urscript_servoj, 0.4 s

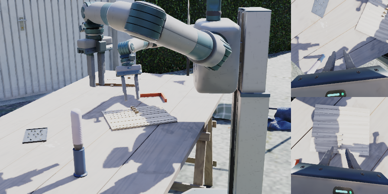R joints 77 54 -85 128 94 -73 144, 435 -164 65, -14 34 -93, 95 31 -3, 50. L joints 126 55 -111 117 -68 89 19, 506 304 269, 0 -1 -100, -62 -78 0, 32. Torso joints 614. Base. Camera 212 1625 618, 8 -95 -29, -100 -8 -2
servoj([1.3452, 0.9414, -1.4856, 2.2371, 1.6413, -1.2811, 2.5202]) # right
rq_move(156) # right
servoj([2.1999, 0.9610, -1.9360, 2.0334, -1.1909, 1.5588, 0.3356]) # left
rq_move(192) # left
set_torso([0.614])
set_base([0.000, 0.000, 0.0000])

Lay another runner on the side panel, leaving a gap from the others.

servoj([1.3713, 1.0959, -1.4855, 2.1026, 1.6769, -1.3711, 2.3449]) # right
servoj([2.1927, 0.9626, -1.9398, 2.0387, -1.1993, 1.5513, 0.3382]) # left
set_torso([0.619])
set_base([0.000, 0.000, 0.0001])
